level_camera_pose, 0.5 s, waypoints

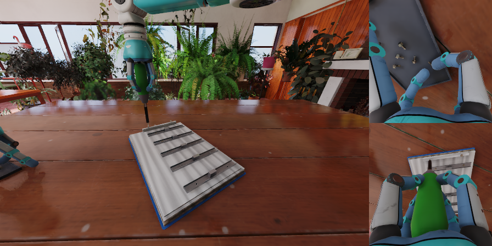R -134 64 409, 0 100 1, 93 0 -36, 26, tips 0 -21 122, 20 0 122, 0 19 122, -21 0 122. L -463 227 229, 0 100 0, -3 0 100, 10, tips 0 12 111, 95 0 110, 0 -12 111, -92 0 112. Base. Head -24 25. Camera 239, 0 42 91, 100 0 0
R467516352500600501593500464026t500500500i500500500m500500500r500500500 L384557307500600500497500600010t500500500i500500500m500500500r500500500 B500500500 E500500

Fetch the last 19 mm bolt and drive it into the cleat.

R467516352500600501593500464012t501531479i460501467m503459464r538501470 L384559307501600499497501600010i502500498r496500496 E499500
